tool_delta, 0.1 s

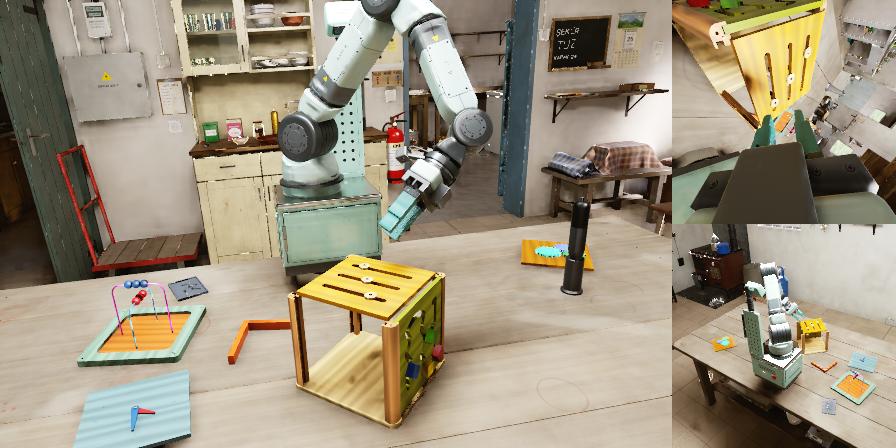R 82 278 768, -68 66 -31, -31 -64 -70, 30. Camera 536, -2 33 95, 100 6 0

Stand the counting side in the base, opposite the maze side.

R499481495472500511500
